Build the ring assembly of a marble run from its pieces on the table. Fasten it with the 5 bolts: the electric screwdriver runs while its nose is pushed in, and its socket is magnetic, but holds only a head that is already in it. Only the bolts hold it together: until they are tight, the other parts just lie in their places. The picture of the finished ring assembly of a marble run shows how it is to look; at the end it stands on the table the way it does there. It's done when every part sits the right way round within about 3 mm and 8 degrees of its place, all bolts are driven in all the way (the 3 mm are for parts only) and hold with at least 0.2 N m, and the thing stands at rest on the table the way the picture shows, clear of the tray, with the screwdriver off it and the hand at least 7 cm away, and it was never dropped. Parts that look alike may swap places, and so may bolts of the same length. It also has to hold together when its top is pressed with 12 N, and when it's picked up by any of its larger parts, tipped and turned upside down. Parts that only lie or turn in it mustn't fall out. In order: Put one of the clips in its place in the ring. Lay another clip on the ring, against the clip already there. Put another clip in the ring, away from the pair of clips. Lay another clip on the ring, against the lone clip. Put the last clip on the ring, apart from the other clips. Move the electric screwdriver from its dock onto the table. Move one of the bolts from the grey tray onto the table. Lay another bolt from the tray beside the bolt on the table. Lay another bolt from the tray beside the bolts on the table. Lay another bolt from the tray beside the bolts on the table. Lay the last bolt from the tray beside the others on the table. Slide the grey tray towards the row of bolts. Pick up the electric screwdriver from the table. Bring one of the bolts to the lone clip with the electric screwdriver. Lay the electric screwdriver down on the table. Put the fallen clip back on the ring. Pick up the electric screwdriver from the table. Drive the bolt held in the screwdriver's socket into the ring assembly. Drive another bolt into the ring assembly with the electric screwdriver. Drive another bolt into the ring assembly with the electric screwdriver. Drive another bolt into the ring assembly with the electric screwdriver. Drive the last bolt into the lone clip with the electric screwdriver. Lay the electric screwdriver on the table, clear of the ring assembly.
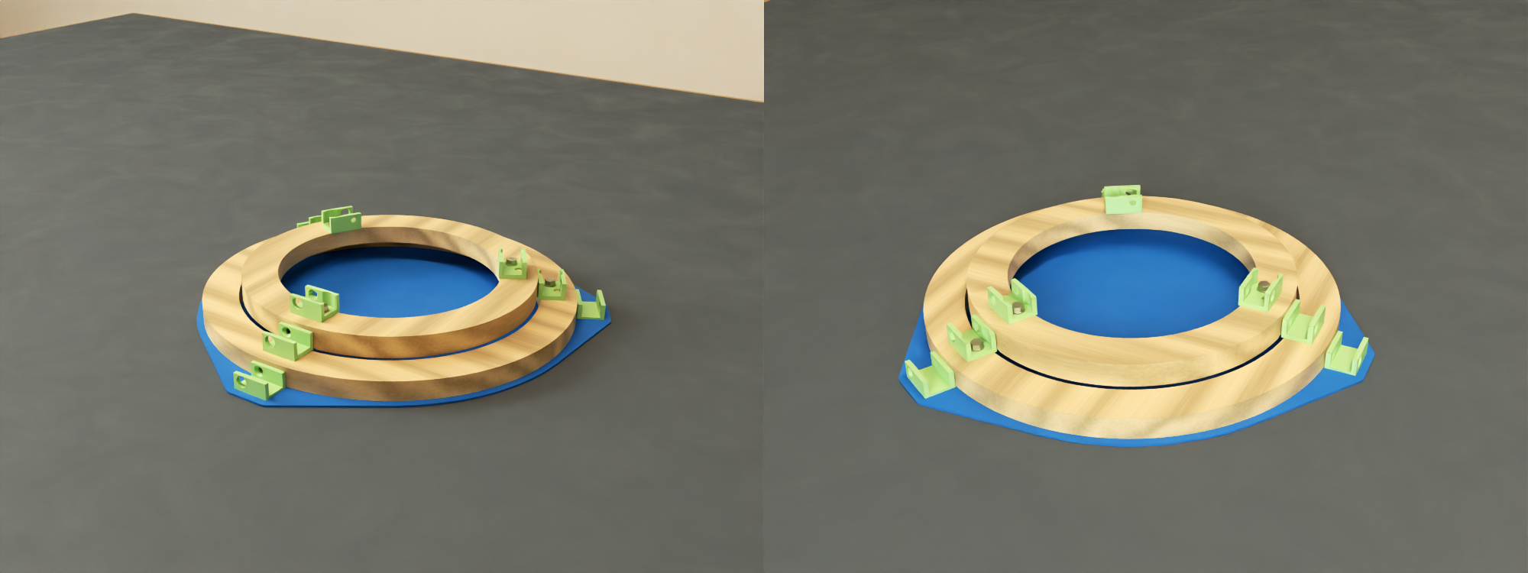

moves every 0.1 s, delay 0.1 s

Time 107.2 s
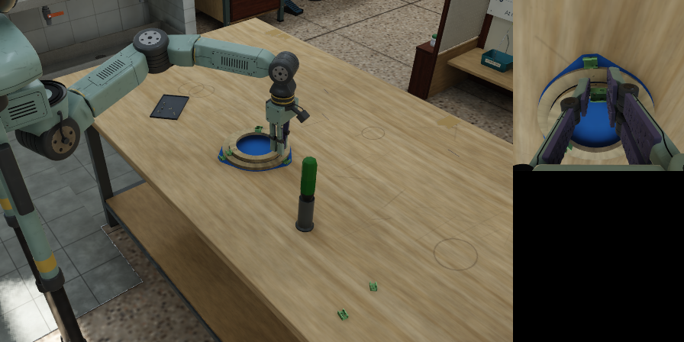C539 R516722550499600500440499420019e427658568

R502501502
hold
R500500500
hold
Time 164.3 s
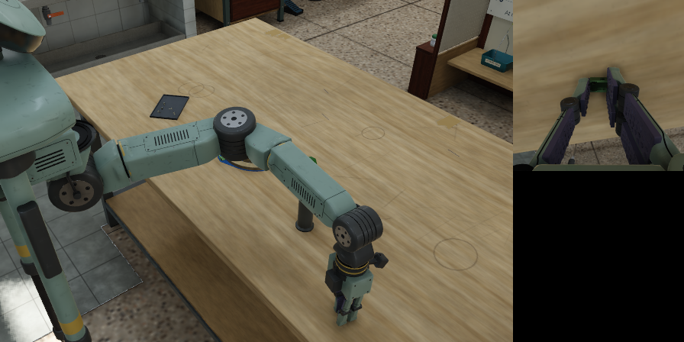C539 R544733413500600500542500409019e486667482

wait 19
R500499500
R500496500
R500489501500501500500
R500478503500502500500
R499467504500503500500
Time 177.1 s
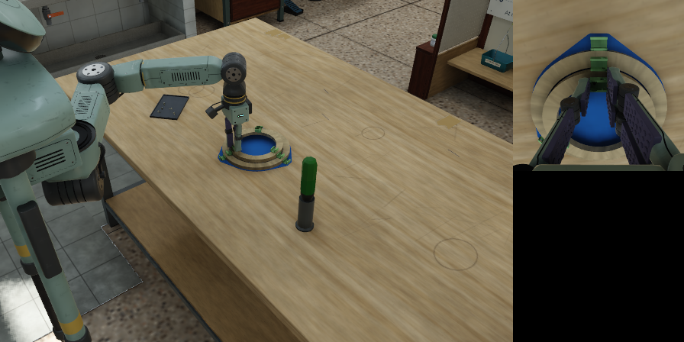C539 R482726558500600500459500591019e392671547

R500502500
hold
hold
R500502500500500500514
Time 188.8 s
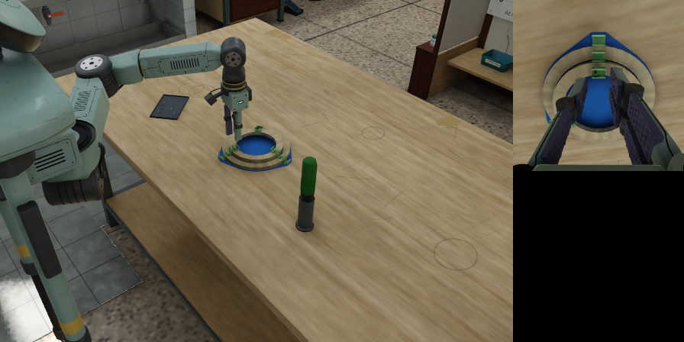C539 R482714558500600500459500591027e393665546

R499495501
hold
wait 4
B500501500
B500504500
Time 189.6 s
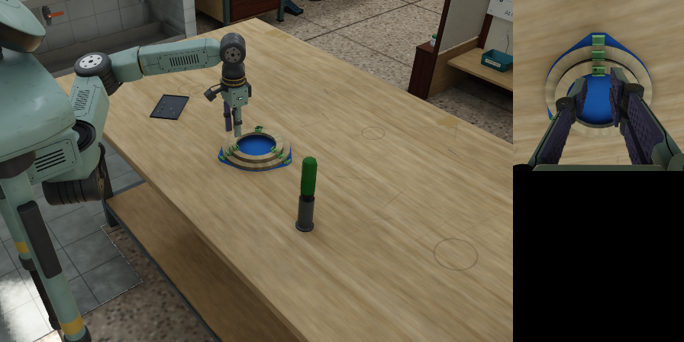C539 R482713558500600500459500591027e393664546

B501508500
B502513500
B502518500
B502522500
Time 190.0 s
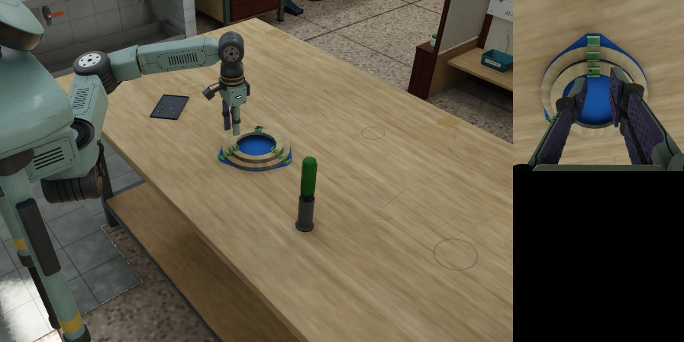C539 R480713561500600500459500591027e390664550

B502525500
B503528501
B503532501
B504535501
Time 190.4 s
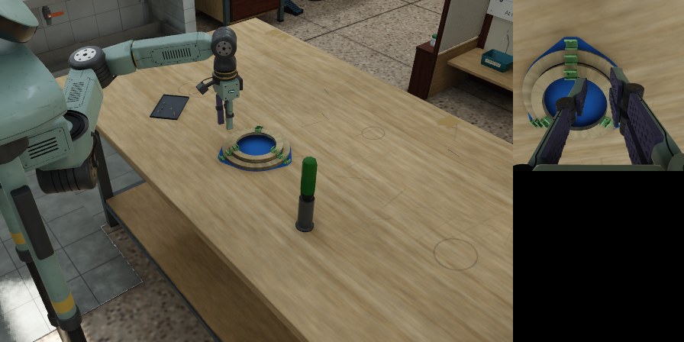C539 R474713570500600500459500591027e384664560

B504538500
B504540500
B504542500
B504544500
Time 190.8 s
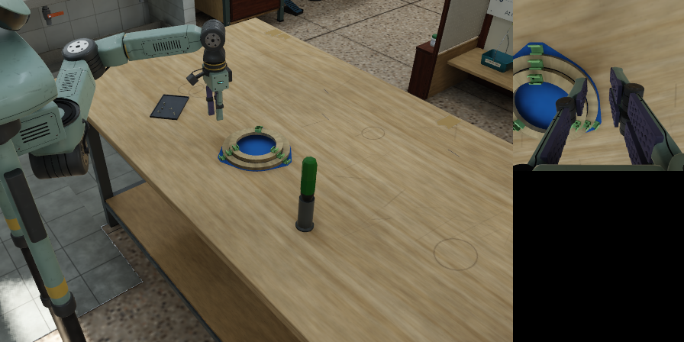C539 R465713584500600500459500591027e375664574

B504545501
B505547501
B505547501
B505547500
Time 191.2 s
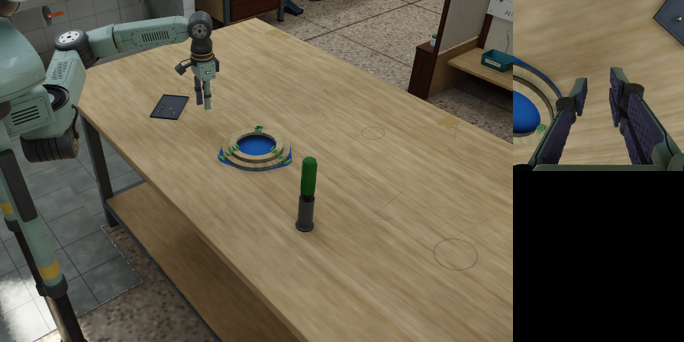C539 R454713600500600500458500591027e364664590

B504547500
B504545500
B505545501
B505543501
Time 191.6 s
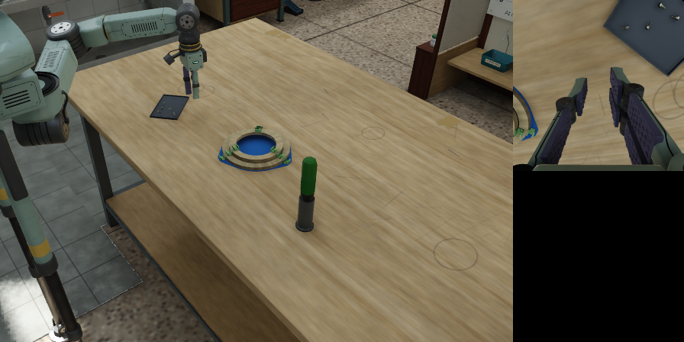C539 R444713616500600500458500591027e354664606

B504541501
B504539500
B504537500
B503534500
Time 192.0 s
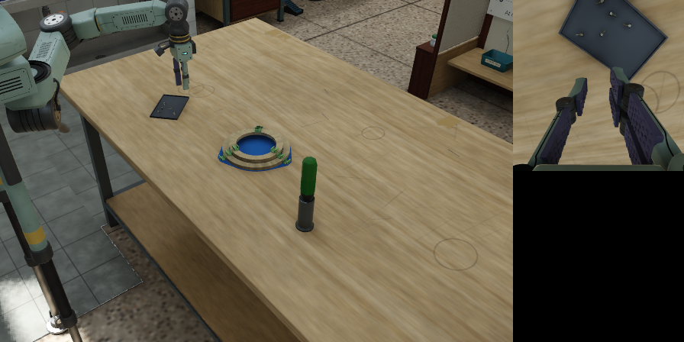C539 R434712630500600500458500591027e345664619

B503530500
B502526500
B502523500
B502519501
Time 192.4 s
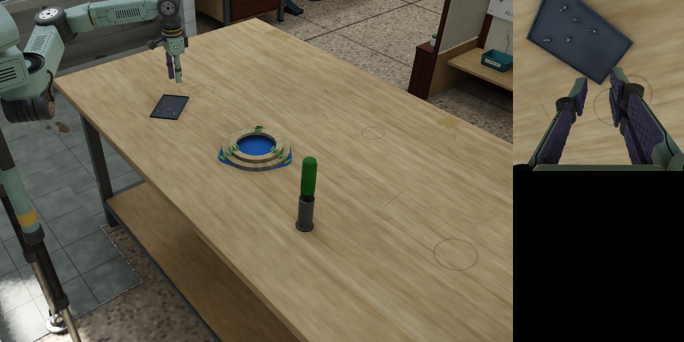C539 R428713640500600500458500591027e338664629

B502515501
B501511500
B501506500
hold
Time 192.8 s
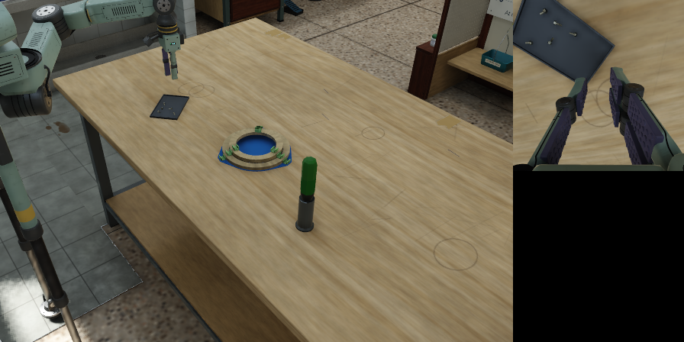C539 R424713645500600500458500591027e336664633

hold
hold
hold
hold
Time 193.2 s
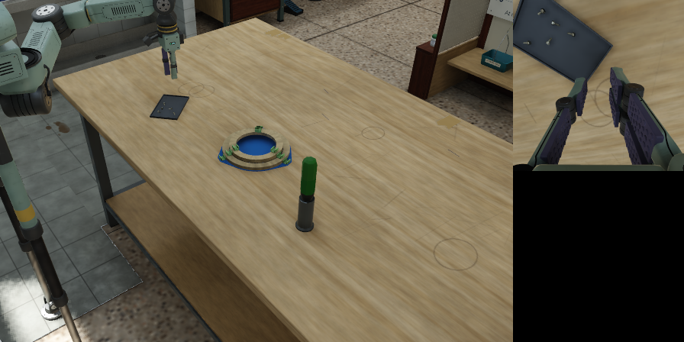C539 R424713645500600500458500591027e336664633

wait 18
R500497500
R500493500500500500504
R501488498500497500500
R502485494500493501500
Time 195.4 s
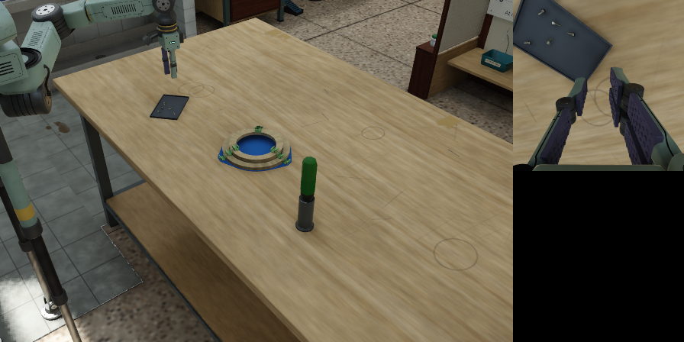C539 R424711645500600500458500591027e336663633

R506486487499486502500
R509489480498478502508
R513492474498471502500
R515495470497467503510
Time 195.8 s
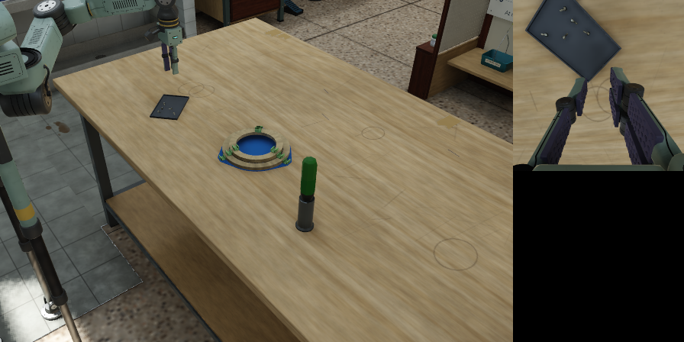C539 R427705639498600498437500578033e340659632

R515496470496466503500
R515496469496465502503
R514496470496465502500
R514497469496465501504
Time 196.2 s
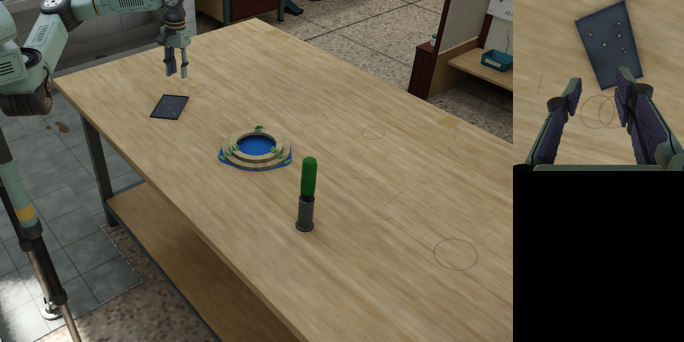C539 R433704627497600492408500540042e346655631

R515497470496465501500
R515497470495465500503
R515496469495465499500
R515495469496465499504
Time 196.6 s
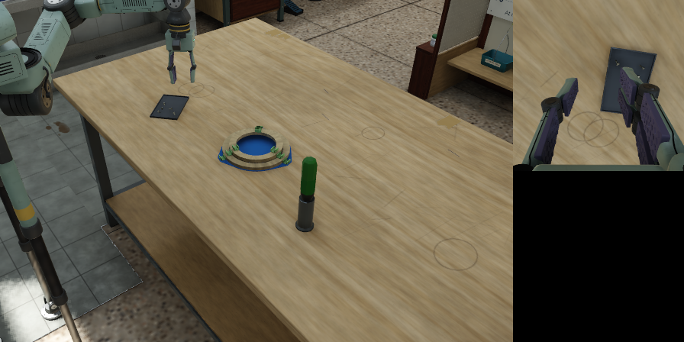C539 R439702614501599485400500491051e349652630

R515495468496465499500e502485495
R516497468495465498503
R516498469495466497500e502500500
R517498468495468496500
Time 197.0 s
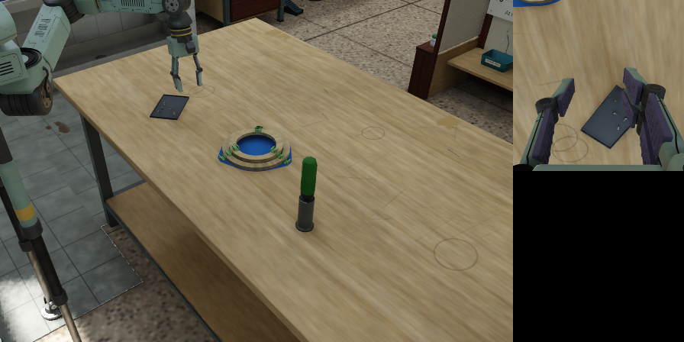C539 R445701601511598483417500445059e350648629

R518497464495473494500
R520496458494478493500
R522497453493484491500
R523499451492488489504e514510502
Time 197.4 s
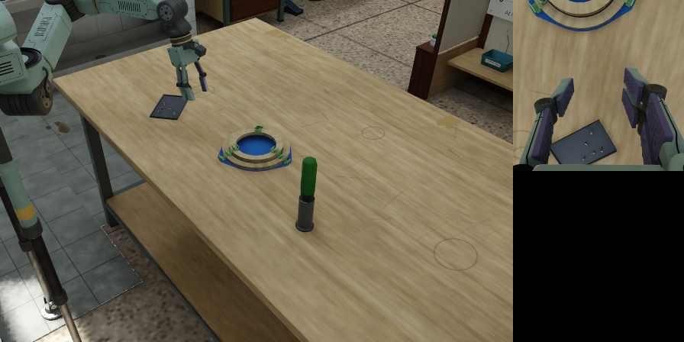C539 R453700585525595482442500419059e354645628

R523500452493489488500e517517504
R525500453493489488500
R526498454494489488500
R526497453494489487497e527500494
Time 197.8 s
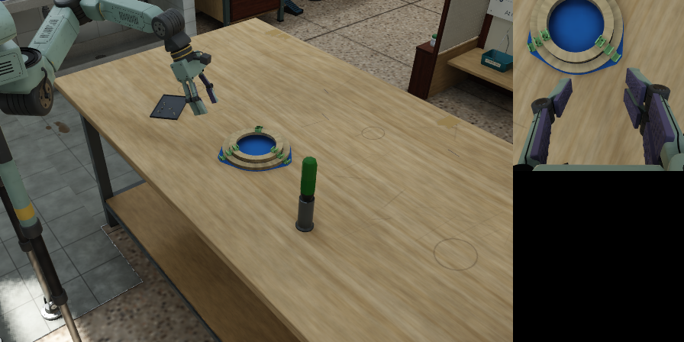C539 R463700566543588479456500410063e362647627

R525497453495489487500e532507494
R524499453495489487500
R524500453496489487500
R524499452497490486500e545507482
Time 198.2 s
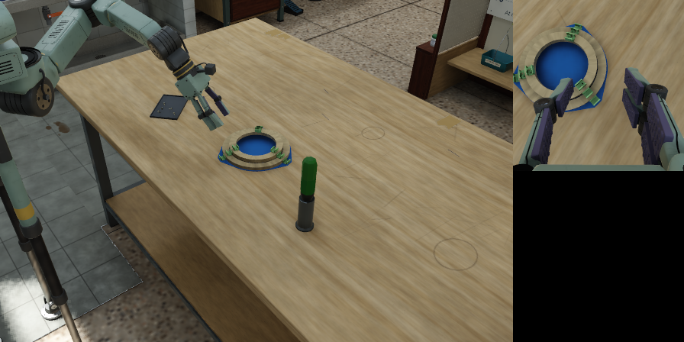C539 R473699546560577481471499404060e376647623

R525499451497490486500e553520479
R527500451497489486500
R527499452498488486500
R525498452499488486500
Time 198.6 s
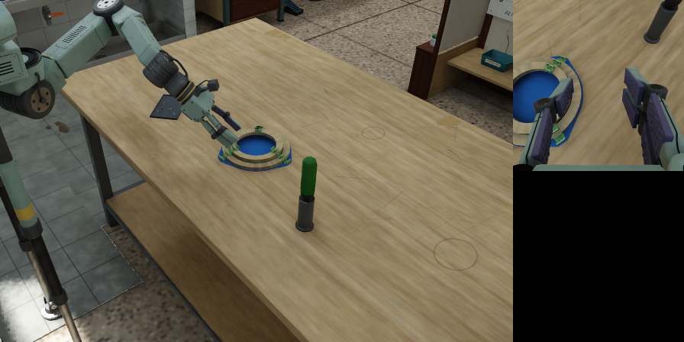C539 R484699527576564488485499401060e398653611

R524498451500489486500
R524498451500489486500
R524497451501488486500e544500436
R524496452501488486500e538497431
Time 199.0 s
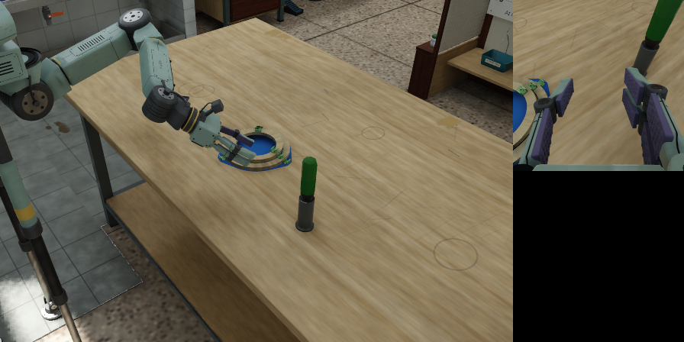C539 R493698507587549501501499400060e418655589

R524495450502489486500
R524496451502489486500
R523498454503489487500e521508427
R519499462503490489500e511499433
